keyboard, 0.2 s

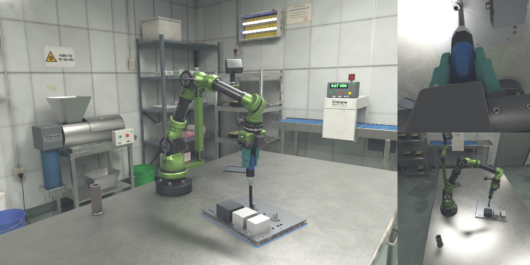R 180 304 1052, -6 99 12, -82 2 -57, 30. Camera 1259, 0 18 98, 100 2 0

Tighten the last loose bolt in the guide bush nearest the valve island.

> x30
